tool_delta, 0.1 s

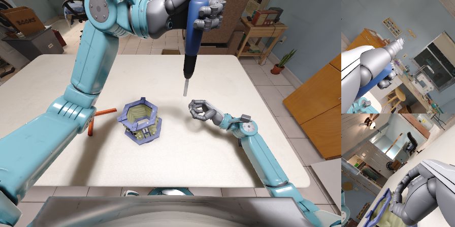R 71 364 265, -98 -8 -20, -20 2 98, 0, tips 18 41 105, 19 54 107, 7 45 63. L 80 65 221, 63 -1 -77, -77 -4 -63, 0, tips 67 -94 80, 22 -45 80, 5 -41 77. Base. Head 0 55. Camera 524, 0 82 57, 100 0 0

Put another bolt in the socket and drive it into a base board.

R497508526504511497500t500503499i500497498m500499501 L500500500500499500500t497498500i500499496m500499495
